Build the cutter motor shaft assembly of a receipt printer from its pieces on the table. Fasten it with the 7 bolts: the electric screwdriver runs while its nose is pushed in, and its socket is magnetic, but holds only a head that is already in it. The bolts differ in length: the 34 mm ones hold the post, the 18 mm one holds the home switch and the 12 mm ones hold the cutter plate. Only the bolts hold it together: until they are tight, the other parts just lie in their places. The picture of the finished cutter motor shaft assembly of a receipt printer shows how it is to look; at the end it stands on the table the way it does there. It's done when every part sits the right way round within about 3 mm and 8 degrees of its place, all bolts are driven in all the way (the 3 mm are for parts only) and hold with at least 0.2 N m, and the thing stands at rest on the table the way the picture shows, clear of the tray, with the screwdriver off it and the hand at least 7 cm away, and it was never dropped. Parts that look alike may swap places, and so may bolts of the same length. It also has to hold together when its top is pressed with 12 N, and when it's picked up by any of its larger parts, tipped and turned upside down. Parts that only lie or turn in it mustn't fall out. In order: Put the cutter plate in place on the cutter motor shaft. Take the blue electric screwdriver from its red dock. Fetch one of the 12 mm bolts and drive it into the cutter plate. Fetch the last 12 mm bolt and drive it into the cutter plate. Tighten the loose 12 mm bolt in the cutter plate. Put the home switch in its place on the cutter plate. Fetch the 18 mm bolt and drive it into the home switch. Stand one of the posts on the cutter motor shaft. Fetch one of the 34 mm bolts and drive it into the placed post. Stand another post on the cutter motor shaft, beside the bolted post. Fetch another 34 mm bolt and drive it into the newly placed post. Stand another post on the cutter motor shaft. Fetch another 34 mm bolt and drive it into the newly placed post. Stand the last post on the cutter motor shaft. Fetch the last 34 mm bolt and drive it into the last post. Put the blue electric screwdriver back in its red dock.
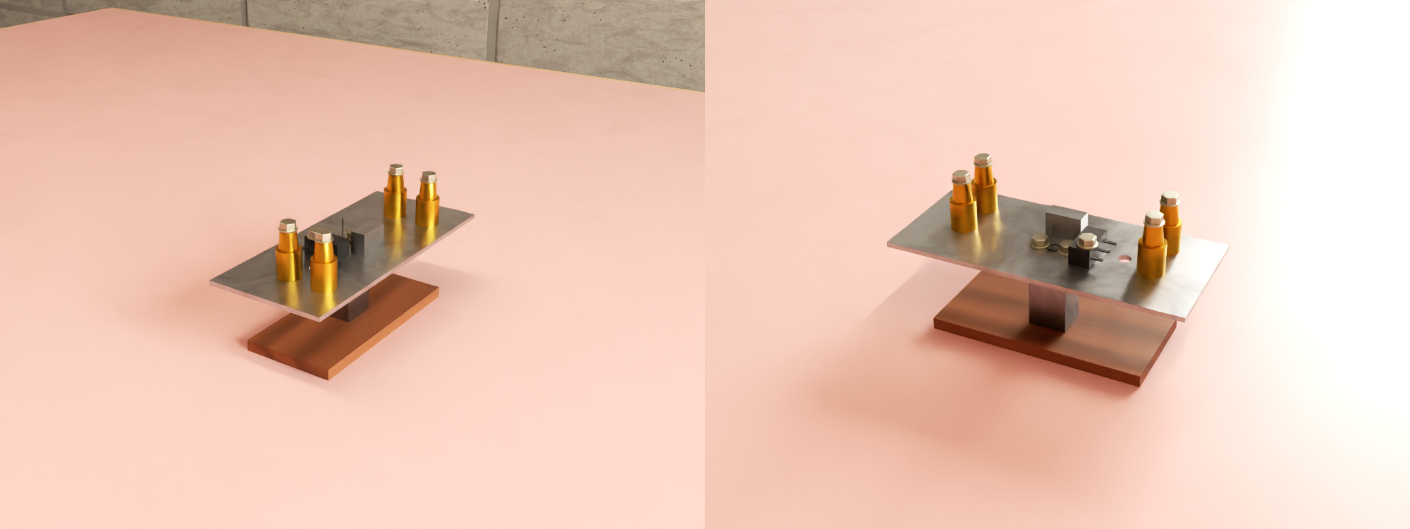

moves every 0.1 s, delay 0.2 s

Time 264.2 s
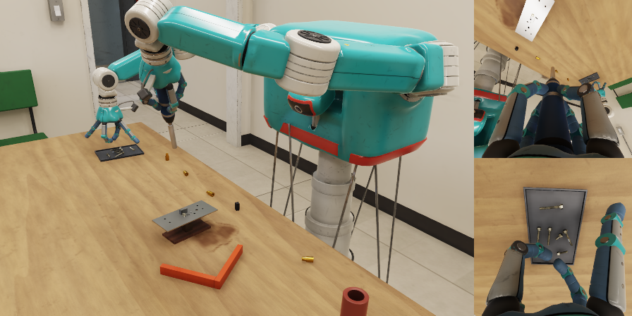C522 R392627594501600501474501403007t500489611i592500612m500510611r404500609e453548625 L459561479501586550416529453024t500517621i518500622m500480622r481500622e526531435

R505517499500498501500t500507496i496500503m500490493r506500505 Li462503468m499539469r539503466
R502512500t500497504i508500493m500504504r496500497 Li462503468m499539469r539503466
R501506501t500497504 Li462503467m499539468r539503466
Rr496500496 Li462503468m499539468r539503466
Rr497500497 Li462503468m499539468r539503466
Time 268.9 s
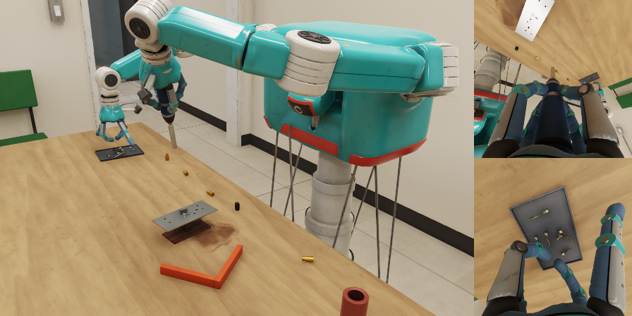C522 R394626595501600501441501419008t500489611i592500612m500511611r410500614e454546627 L459561479501586550416529453024t500517621i518500622m500480622r481500622e526531435

Rr497500497 Li462503468m499539469r539503466
Rr497500497 Li462503468m499539469r539503466
Rr497500497 Li462503468m499539468r539503466
Rr498500498 Li462503468m499539468r539503466
Li462503468m499539468r539503466
Li462503468m499539469r539503466
Rr498500498 Li462503468m499539469r539503466
Rr496500496 Li462503468m499539468r539503466
Li462503468m499539468r539503466
Li462503468m499539468r539503466
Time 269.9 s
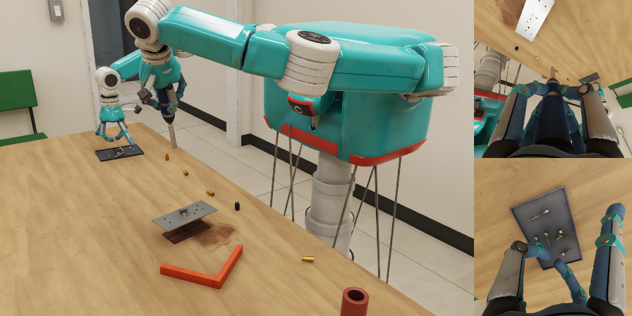C522 R394626595501600501441501419008t500489611i592500612m500511611r408500612e454546627 L459561479501586550416529453024t500517621i518500622m500480622r481500622e526531435

Li462503468m499539469r539503466
Li462503468m499539469r539503466
Li462503468m499539468r539503466
Li462503468m499539468r539503466
Li462503468m499539468r539503466
Li462503468m499539469r539503466
Li462503468m499539469r539503466
Li462503468m499539468r539503466
Li462503468m499539468r539503466
Li462503468m499539468r539503466
Li462503468m499539469r539503466
Li462503468m499539469r539503466
Li462503468m499539469r539503466
Li462503468m499539468r539503466
Li462503468m499539468r539503466
Li462503468m499539468r539503466
Li462503468m499539469r539503466
Li462503468m499539469r539503466
Li462503468m499539469r539503466
Li462503468m499539468r539503466
Li462503468m499539468r539503466
Li462503468m499539468r539503466
Li462503468m499539469r539503466
Li462503468m499539469r539503466
R502502500500503500500t500499500m500501500 Li462503468m499539469r539503466
R504508499500507500500 Li462503468m499539468r539503466
R506514498500511500500 Li462503468m499539468r539503466
R507518497500514500500 Li462503468m499539468r539503466
R506519497500512500500 Li462503468m499539469r539503466
R503515498500507500500 Li462503468m499539469r539503466
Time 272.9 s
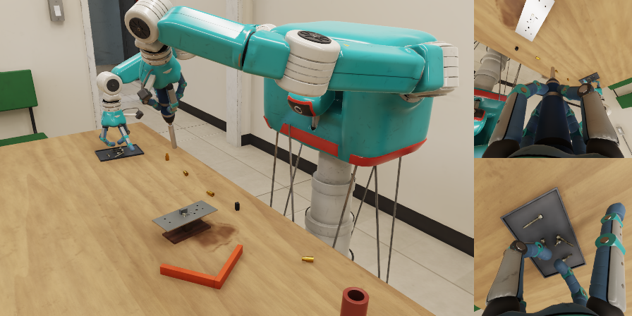C522 R395631594501600501431501428010t500488611i592500612m500511611r408500612e454548626 L459561479501586550416529453024t500517621i518500622m500480622r481500622e526531435

R501509499 Li462503468m499539469r539503466
R501503500 Li462503468m499539468r539503466
R501500500 Li462503468m499539468r539503466
Li462503468m499539469r539503466
R500499499 Li462503468m499538469r539503466
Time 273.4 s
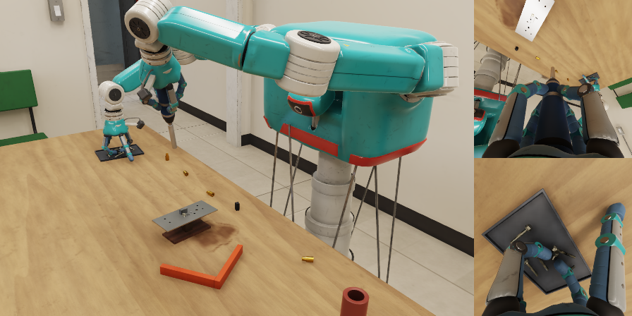C522 R396637593502600501425502434010t500488611i592500612m500512611r408500612e453551625 L459561479501586550416529453024t500517621i518500622m500480622r481500622e526531435

Li462503468m499538469r539503466
R501499500 Li462503468m499539469r539503466
R501499501 Li462503468m499539469r539503466
Li462503468m499539469r539503466
Li462503468m499539468r539503466
Li462503468m499539468r539503466
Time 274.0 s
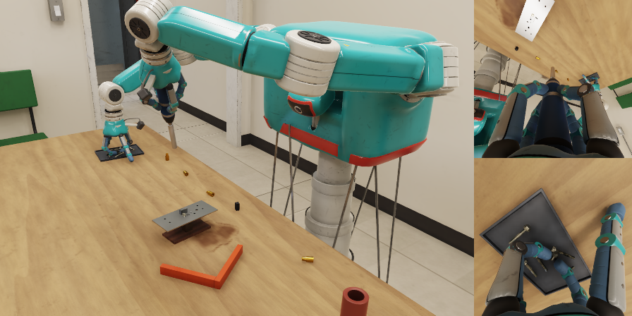C522 R396638593502600501425501434010t500488611i592500612m500512611r408500612e453552625 L459561479501586550416529453024t500517621i518500622m500480622r481500622e526531435

Li462503468m499538469r539503466
Li462503468m499538469r539503466
Li462503468m499538469r539503466
Li462503468m499539469r539503466
Li462503468m499539469r539503466
Li462503468m499538469r539503466
R500500500 Li462503468m499538468r539503466
Li462503468m499538469r539503466
Li462503468m499538469r539503466
R501499501 Li462503468m499538469r539503466
Rm500501501 Li462503468m499538469r539503466
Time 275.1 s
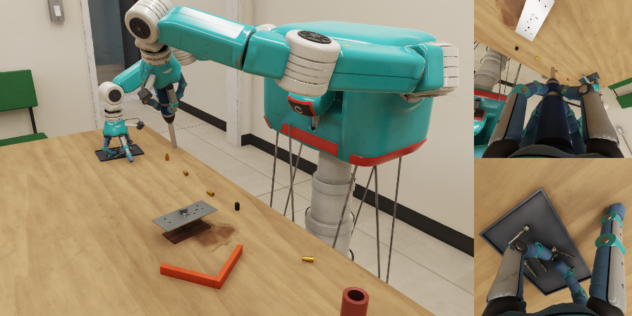C522 R396638593501600501425501434009t500488611i592500612m500511611r408500612e453552624 L459561479501586550416529453024t500517621i518500622m500480622r481500622e526531435

Li462503468m499538469r539503466
Li462503468m499538469r539503466
Li462503468m499538469r539503466
Li462503468m499538469r539503466
Rm500501501 Li462503468m499538469r539503466
R501500501t500503501m500498501 Li462503468m499538469r539503466
Rt500505500m500496500 Li462503468m499538469r539503466
Rm500495500 Li462503468m499538469r539503466
R501500500t500505500m500495500 Li462503468m499538469r539503466
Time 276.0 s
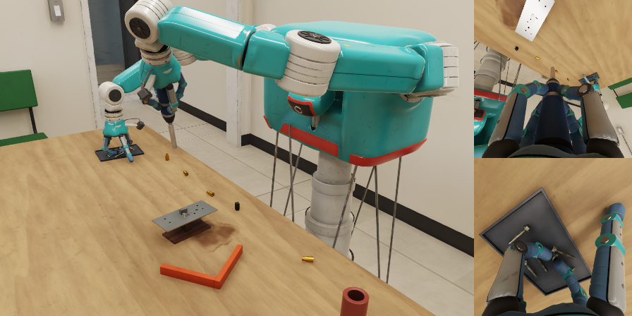C522 R396638593501600500425501434008t500490611i592500612m500511611r408500612e453552625 L459561479501586550416529453024t500517621i518500622m500480622r481500622e526531435

Rt500504501m500496501 Li462503468m499538469r539503466
Rt500500499m500499500 Li462503468m499538469r539503466
Rt500501497i502500498m500496496r497500498 Li462503468m499538469r539503466
Rt500502497i501500500m500495495r499500499 Li462503468m499538469r539503466
Rt500504498i499500501m500495497r501500501 Li462503468m499538469r539503466
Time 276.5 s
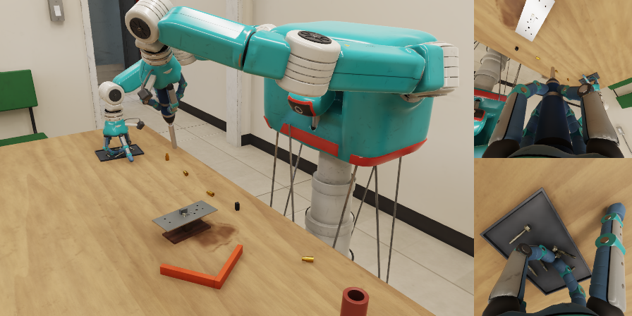C522 R396638593501600501425501434000t500494611i592500612m500507611r408500612e453552625 L459561479501586550416529453024t500517621i518500622m500480622r481500622e526531435

Li462503468m499538469r539503466
Ri498500501r504500503 Li462503468m499538469r539503466
R501498500r502500502 Li462503468m499538469r539503466
R501497500i499500501 Li462503468m499538469r539503466
R500495500i496500503r502500501 Li462503468m499538469r539503466
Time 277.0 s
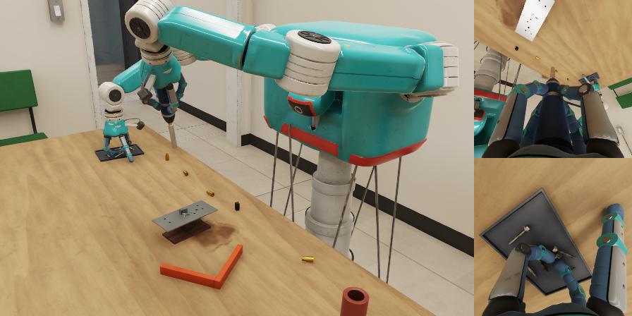C522 R396638593501600501425501434000t500494610i590500614m500507611r410500613e453552625 L459561479501586550416529453024t500517621i518500622m500480622r481500622e526531435

R500492501i495500503m500493496 Li462503468m499538469r539503466
R501490501t500504497i497500502m500493495r503500502 Li462503468m499538469r539503466
R501490500t500505496i497500502m500492494r506500504 Li462503468m499538469r539503466
Rt500506496i494500503m500491493 Li462503468m499538469r539503466
Ri494500503r506500503 Li462503468m499538469r539503466
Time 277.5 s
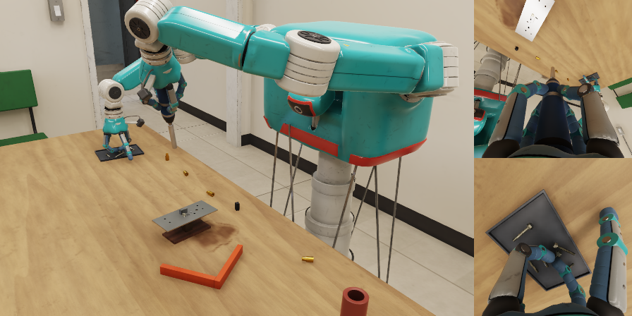C522 R396635593501600501425501434000t500494611i586500616m500506611r412500615e454551625 L459561479501586550416529453024t500517621i518500622m500480622r481500622e526531435

R501498501i495500503r505500503 Li462503468m499538469r539503466
Ri494500503r504500502 Li462503468m499538469r539503466
Rr505500502 Li462503468m499538469r539503466
Ri496500502 Li462503468m499538469r539503466
Ri498500501r503500501 Li462503468m499538469r539503466
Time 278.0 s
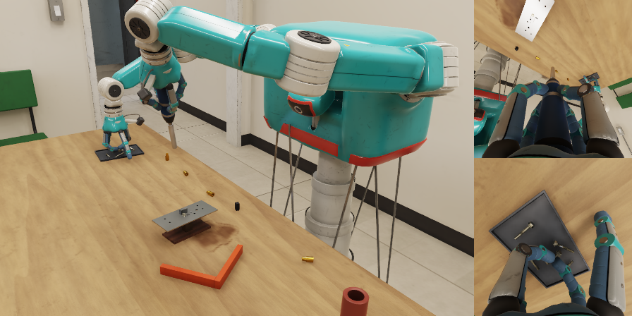C522 R396634593501600501425501434000t500495611i579500620m500506611r420500620e454550626 L459561479501586550416529453024t500517621i518500622m500480622r481500622e526531435

Rr502500501 Li462503468m499538469r539503466
Li462503468m499538469r539503466
Li462503468m499538469r539503466
Li462503468m499538469r539503466
Li462503468m499538469r539503466
Li462504468m499538469r539503466
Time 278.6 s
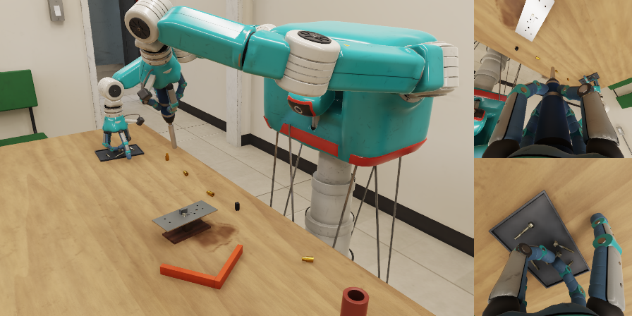C522 R396634593501600501425501434000t500495611i576500622m500506611r425500622e454550626 L459561479501586550416529453024t500517621i518500622m500480622r481500622e526531435

Li462504468m499538469r539503466
Li462504468m499538469r539503466
Li462504468m499538469r539503466
Li462504468m499538469r539503466
Li462504468m499538469r539503466
R501495501 Li462504468m499538469r539503466
R501486501 Li462504468m499538469r539503466
R502474499499500501500 Li462504468m499538469r539503466
R504462497498501501500 Li462504468m499538469r539503466
R508456493496503500500e507475511 Li462504468m499538469r539503466
R514459485493506499500 Li462504468m499538469r539503466
R519471478491509499500 Li462504468m499538469r539503466
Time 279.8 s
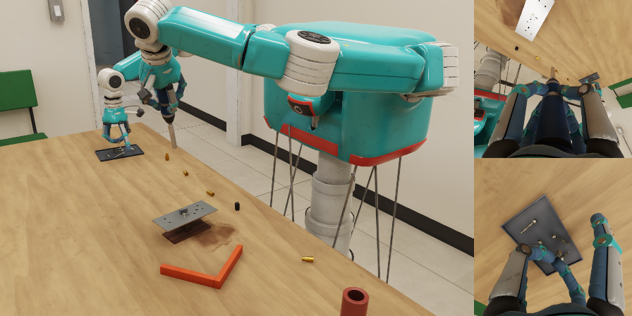C522 R397624593501600499424500435000t500495611i576500622m500506611r425500622e455545629 L459561479501586550416529453024t500517621i518500622m500480622r481500622e526531435

R522484474490510499500t500505496 Li462504468m499538469r539503466
R523491473489510499500 Li462504468m499538469r539503466
R523495473489510498500 Li462504468m499538469r539503466
R523497472489510498500 Li462504468m499538469r539503466
R522498472489510498500 Li462504468m499538469r539503466
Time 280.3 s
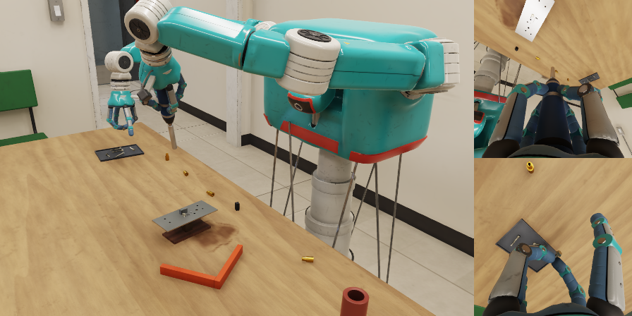C522 R406611580500599483415491448000t500495611i576500622m500506611r425500622e460536635 L458561479501586550416529453024t500517621i518500622m500480622r481500622e527530435

R522497472488510497500 Li462504468m499538469r539503466
R523497473488509497500 Li462504468m499538469r539503466
R522498472489509497500 Li462504468m499538469r539503466
R522499472489509496500e500500499 Li462504468m499538469r539503466
R522500472489509495500 Li462504468m499538469r539503466
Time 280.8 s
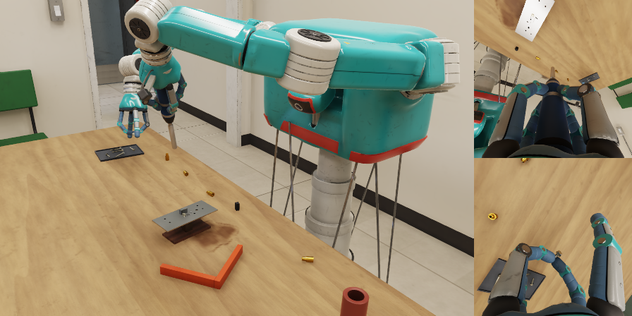C522 R418611564500593463406486467000t500495611i576500622m500506611r425500622e462535637 L459561479501586550416529453024t500517621i518500622m500480622r481500622e527530435

R522499473489509495500 Li462504468m499538469r539503466
R523498473488508495500 Li462504468m499538469r539503466
R524498473488508495500 Li462504468m499538469r539503466
R523499472489508495500 Li462504468m499538469r539503466
R521500472489508494500 Li462504468m499538469r539503466
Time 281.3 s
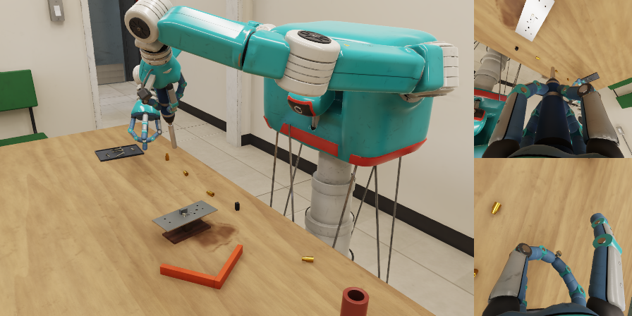C522 R430611548499583444401490486000t500495611i576500622m500506611r425500622e462537637 L459561479501586550416529453024t500517621i518500622m500480622r481500622e526531435

R520499472489508494500 Li462504468m499538469r539503466
R521499472489508494500 Li462504468m499538469r539503466
R523499472489507493500 Li462504468m499538469r539503466
R524498473488506492500 Li462504468m499538469r539503466
R523499473488506492500 Li462504468m499538469r539503466
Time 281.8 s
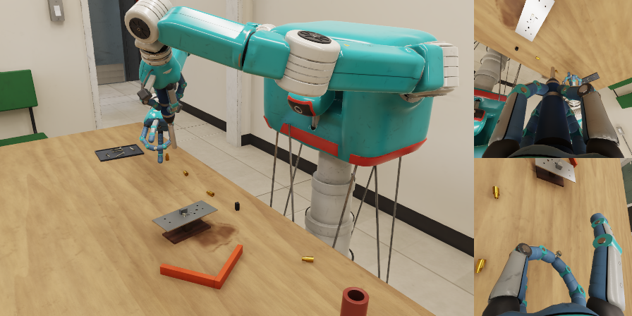C522 R441611532498570429400500503000t500495611i576500622m500506611r425500622e459542634 L459561479501586550416529453024t500517621i518500622m500480622r481500622e526531435

R524500473489506492500 Li462504468m499538469r539504466
R521500474490506493500 Li462504468m499538469r539504466
R516502474492505494500 Li462504468m499538469r539504466
R511505476494503496500 Li462504468m499538469r539504466
R506506482 Li462504468m499538469r539504466
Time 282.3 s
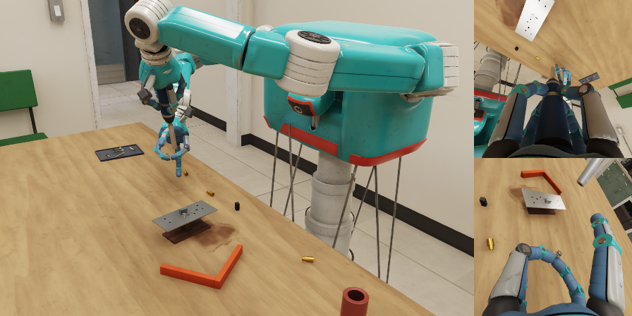C522 R454611517498554416402516512000t500495611i576500622m500506611r425500622e459561631 L459561479501586550416529453024t500517621i518500622m500480622r481500622e526531435

R503504489m500490492 Li462504468m499538469r539504466
R501501495 Li462504468m499538469r539504466
Li462504468m499538469r539504466
Li462504468m499538469r539504466
Li462504468m499538469r539504466
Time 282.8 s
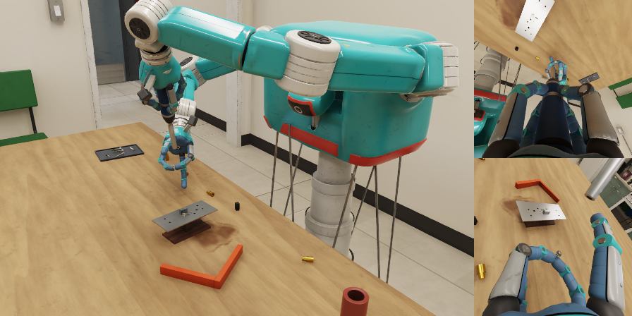C522 R457614508498550413403520514000t500495611i576500622m500506611r425500622e460573625 L459561479501586550416529453024t500517621i518500622m500480622r481500622e526531435

Li462504468m499538469r539504466
Li462504468m499538469r539504466
Li462504468m499538469r539504466
Li462504468m499538469r539504466
Li462504468m499538469r539504466
Li462504468m499538469r539504466
Li462504468m499538469r539504466
Li462504468m499538469r539504466
Rt500505497 Li462504468m499538469r539504466
Li462504468m499538469r539504466
Li462504468m499538469r539504466
Li462504468m499538469r539504466
Li462504467m499538468r539504466
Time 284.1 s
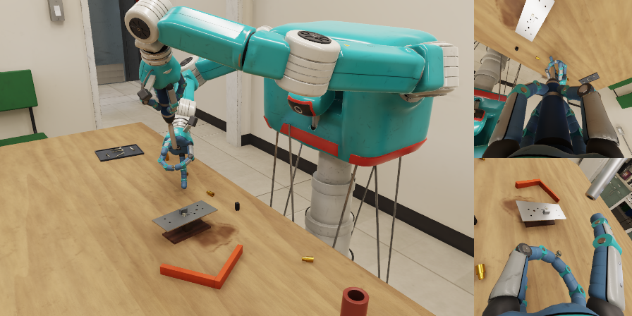C522 R457614508498550413403520514000t500495611i576500622m500506611r425500622e460573625 L459561479501586550416529453024t500517621i518500622m500480622r481500622e526531435

Li462504467m499538468r539504466
Li462504468m499538469r539504466
Li462504468m499538469r539504466
Li462504468m499538469r539504466
Li462504467m499538468r539504466
Li462504467m499538468r539504466
Li462504468m499538469r539504466
Li462504468m499538469r539504466
Li462504468m499538469r539504466
Li462504467m499538468r539504466
Li462504467m499538468r539504466
Li462504467m499538468r539504466
Li462504468m499538469r539504466
Li462504468m499538469r539504466
Li462504468m499538469r539504466
Li462504467m499538468r539504466
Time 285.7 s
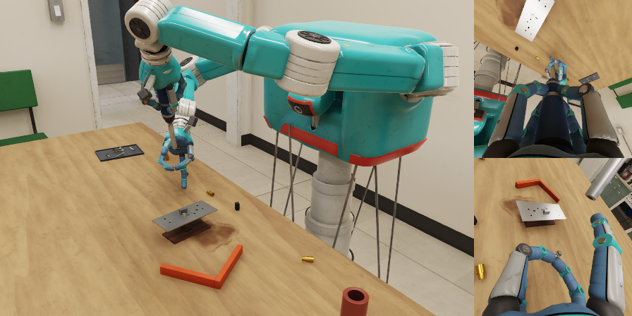C522 R457614508498550413403520514000t500495611i576500622m500506611r425500622e460573625 L459561479501586550416529453024t500517621i518500622m500480622r481500622e526531435

Li462504467m499538468r539504466
Li462504467m499538468r539504466
L501502502500497498500i462504468m499538469r539504466
L502507505500494496500i462504468m499538469r539504466
L502514508500490494500i462504467m499538468r539504466
L501519509499487492500i462504467m499538468r539504466
Rt500504497 L500519509499486492500i462504468m499538469r539504466
